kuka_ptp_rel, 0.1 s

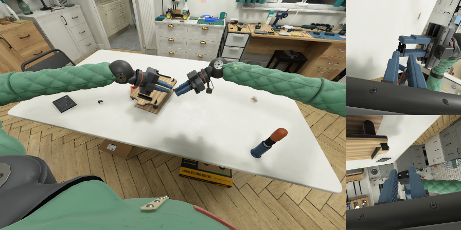R joints 80 36 -87 112 -52 48 122, 612 114 192, -37 78 -50, -91 -42 1, 20. L joints 68 73 -73 138 84 -32 88, 589 156 220, 37 -78 -51, 21 -46 86, 15. Torso joints 589. Camera 137 21 584, 63 16 -76, 24 -97 0

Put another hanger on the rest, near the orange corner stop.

R: GRIP(0.1)
L: PTP_REL {A1 -0.04, A2 -0.23, A3 -0.03, A4 -0.05, A5 -0.36, A6 -0.03, A7 0.30}
